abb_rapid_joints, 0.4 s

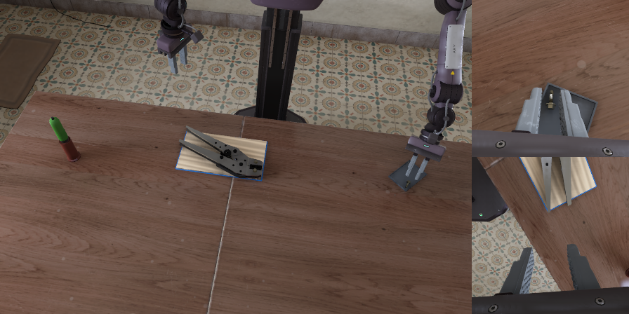R joints 130 61 -123 117 -84 17 74, 421 -292 342, 0 0 -100, 92 -39 0, 38. L joints 41 74 -84 73 -10 13 -116, 515 500 58, 59 -19 -78, -43 -90 -10, 20. Torso joints 812. Base. Camera 1321 9 1170, -58 -8 -81, -15 99 1
T_ROB_R: MoveAbsJ [129.7,61.4,-123.4,116.6,-84.0,16.9,73.6], vmax, fine, tool0;
T_ROB_R: g_MoveTo 38.0;
T_ROB_L: MoveAbsJ [40.6,74.5,-83.5,72.8,-10.0,12.6,-115.8], vmax, fine, tool0;
T_ROB_L: g_MoveTo 19.6;
Set_torso [812.5];
Set_base [0.0,0.0,0.0];

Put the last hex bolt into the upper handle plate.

T_ROB_L: MoveAbsJ [40.4,74.2,-83.5,72.4,-9.9,12.6,-115.7], vmax, fine, tool0;
